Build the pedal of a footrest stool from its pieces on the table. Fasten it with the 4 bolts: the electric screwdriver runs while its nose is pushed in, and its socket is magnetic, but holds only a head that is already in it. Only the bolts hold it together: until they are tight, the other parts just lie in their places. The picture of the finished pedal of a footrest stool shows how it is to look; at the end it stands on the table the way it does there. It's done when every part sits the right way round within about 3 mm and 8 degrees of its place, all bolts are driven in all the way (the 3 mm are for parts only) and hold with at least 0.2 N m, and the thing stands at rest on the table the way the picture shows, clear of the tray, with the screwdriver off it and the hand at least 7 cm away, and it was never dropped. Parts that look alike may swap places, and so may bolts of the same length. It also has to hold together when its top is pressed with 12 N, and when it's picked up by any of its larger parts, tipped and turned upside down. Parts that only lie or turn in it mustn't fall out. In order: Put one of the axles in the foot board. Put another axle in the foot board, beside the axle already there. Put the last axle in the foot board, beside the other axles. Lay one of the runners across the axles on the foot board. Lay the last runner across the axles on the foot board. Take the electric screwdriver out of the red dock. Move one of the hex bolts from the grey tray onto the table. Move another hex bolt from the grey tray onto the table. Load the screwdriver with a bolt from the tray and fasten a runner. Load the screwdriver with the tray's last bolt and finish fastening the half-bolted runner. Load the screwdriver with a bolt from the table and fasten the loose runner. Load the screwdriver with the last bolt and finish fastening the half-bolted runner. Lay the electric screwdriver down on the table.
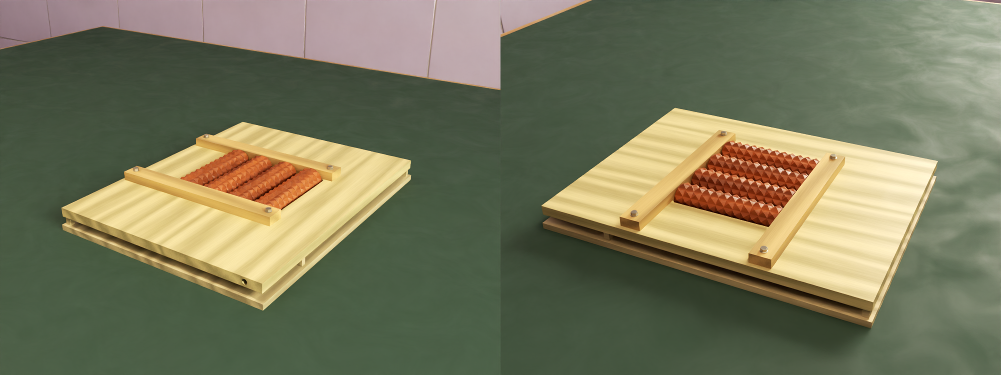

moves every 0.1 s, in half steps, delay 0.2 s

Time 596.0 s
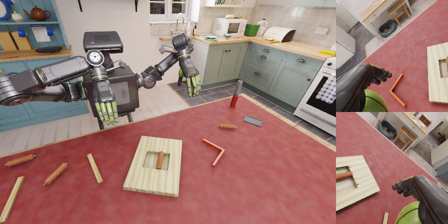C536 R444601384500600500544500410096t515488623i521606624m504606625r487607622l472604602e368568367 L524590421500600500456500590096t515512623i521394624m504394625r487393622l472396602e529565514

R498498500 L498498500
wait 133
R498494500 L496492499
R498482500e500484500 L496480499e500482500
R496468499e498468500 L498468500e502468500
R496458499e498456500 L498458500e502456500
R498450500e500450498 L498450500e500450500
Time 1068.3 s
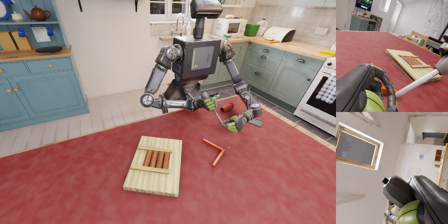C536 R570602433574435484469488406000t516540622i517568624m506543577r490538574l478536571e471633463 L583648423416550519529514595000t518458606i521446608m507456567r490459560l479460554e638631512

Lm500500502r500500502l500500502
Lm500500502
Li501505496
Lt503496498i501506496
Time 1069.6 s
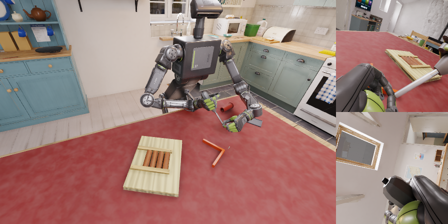C536 R570602432574435484469487406000t516540622i517568624m506543577r490538574l478536571e471633463 L583648423416550519529514595000t517458606i519446608m506456568r490459561l479460555e638631512

Lt502496498i499505496
Lt501497499i498505497m500500501r500500501l501500501
Lm500500502
Li500505497r500500502l500500502
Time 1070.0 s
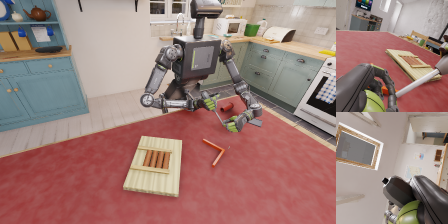C536 R570602433574435484469488406000t516540622i517568624m506543577r490538574l478536571e471633463 L583648423416550519529514595000t518459606i522447608m506456567r490459560l478460554e638631512

Lm500500502
Ll500500501
hold
hold
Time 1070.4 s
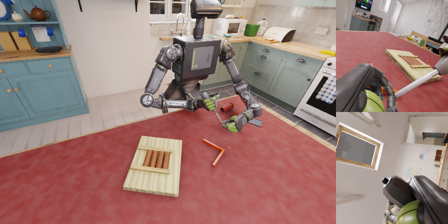C536 R570602432574435484469488406000t516540622i517568624m506543577r490538574l478536571e471633463 L583648423416550519529514595000t517459606i519446608m506456569r490459562l479460556e638631512

L500498502t502497499i501504498
Lt501499499i500501499
L500498502t500501500i500499500
Lt500503500i499497500
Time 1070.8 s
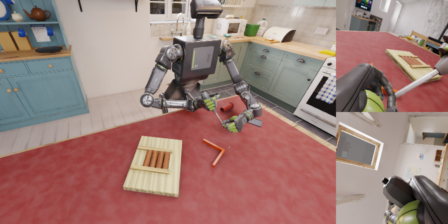C536 R570603432574435484469488406000t516540622i517568624m506543577r490538574l478536571e471633463 L583648423416550519529514595000t517459606i519446608m506456570r490459562l479460556e638631512

hold
Lt501503500
L502500502t501504500i500496500
Lm500500502r500500502l500500502
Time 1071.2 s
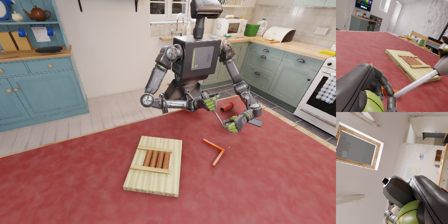C536 R570603432574435484469487406000t516540622i517568624m506543577r490538574l478536571e471633463 L583648423416550519529514595000t517461606i518444608m506456570r490459562l479460556e638631512

L502502502t500503500
L506504501m500500502r500501503
L508504500m500500502l500500501
L511508498m500500502l500501501
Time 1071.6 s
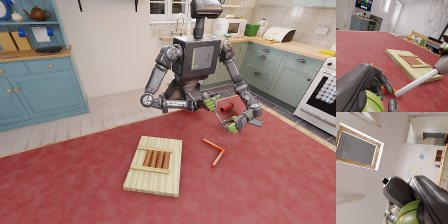C536 R570603432574435484469487406000t516540622i517568624m506543577r490538574l478536571e471633463 L583649423416550519529514595002t517465606i519440608m506456572r490459564l479460558e638631512

L513512496l500501501
L517512495m500500501
L521510496
L528506493
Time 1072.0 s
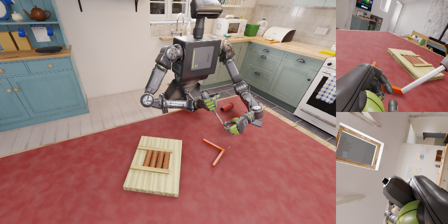C536 R570603432574435484469487406000t516540622i517568624m506543577r490538574l478536571e471633463 L586651422416550519529514595003t517466606i519440608m506456574r490460565l479461559e638631511

L534498493
L538492493
L540490494
L529490496
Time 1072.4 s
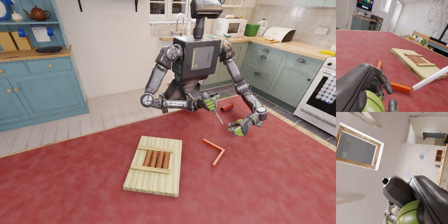C536 R570603432574435484469487406000t516540622i517568624m506543577r490538574l478536571e471633463 L593652420416550519529514595003t517466606i519440608m506456574r490460566l479461559e638629509

L517494497
L508496500
hold
hold
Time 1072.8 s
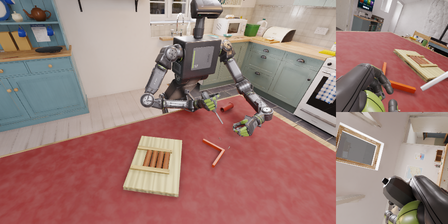C536 R570603432574435484469487406000t516540622i517568624m506543577r490538574l478536571e471633463 L598651419416550519529514595003t517466606i519440608m506456574r490460566l479461559e640626507

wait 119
L504492501498500498500
L515478497495500493500
L529462489490500488500
L538450483487500483500
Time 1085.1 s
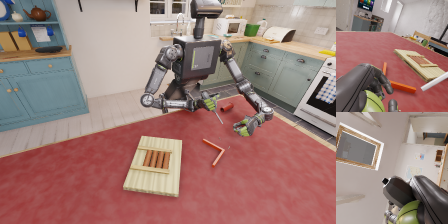C536 R570603432574435484469487406000t516540622i517568624m506543577r490538574l478536571e471633463 L599650419416551518529514595003t517466606i519440608m506456574r490460566l479461559e640626507

L540444482486500479500
L536448483487500481500
L529456485489500484500e523468486
L522468490490500488500
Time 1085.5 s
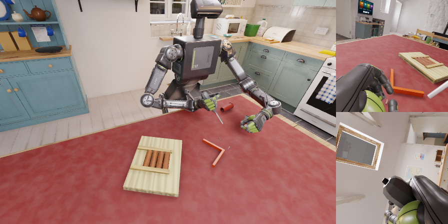C536 R570603432574435484469487406000t516540622i517568624m506543577r490538574l478536571e471633463 L607641415423562513531519593003t517466606i519440608m506456574r490460566l479461559e646621505

L513480494
L506490499498500498500
hold
hold
